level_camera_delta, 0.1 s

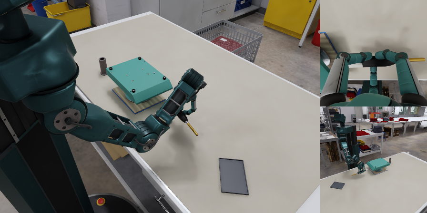R 97 727 780, -7 100 5, 1 5 -100, 21, tips 0 -13 144, 11 7 145, -27 16 151. Base. Camera 813, 0 67 74, 100 -1 0

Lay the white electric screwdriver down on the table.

R510522493492503492485t500508495i482490486m536479477 B500500500
